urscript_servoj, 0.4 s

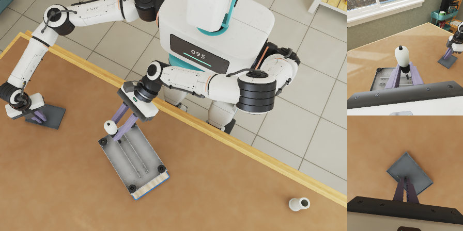R joints 80 57 -94 57 -88 77 127, 526 -508 19, 0 0 -100, -80 60 0, 9. L joints 132 -4 -112 110 -114 59 108, 471 -128 276, 74 -27 -61, -34 -94 -1, 29. Torso joints 317. Base. Camera 624 176 1220, -30 -16 -94, -49 87 0
servoj([1.3899, 0.9874, -1.6347, 0.9906, -1.5362, 1.3353, 2.2122]) # right
rq_move(237) # right
servoj([2.3107, -0.0666, -1.9549, 1.9199, -1.9838, 1.0377, 1.8902]) # left
rq_move(197) # left
set_torso([0.317])
set_base([0.000, 0.000, 0.0000])

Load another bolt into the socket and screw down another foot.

servoj([1.3815, 0.9817, -1.6348, 0.9795, -1.5350, 1.3276, 2.2075]) # right
rq_move(231) # right
servoj([2.3071, -0.0683, -1.9583, 1.9193, -1.9864, 1.0358, 1.8917]) # left
rq_move(255) # left
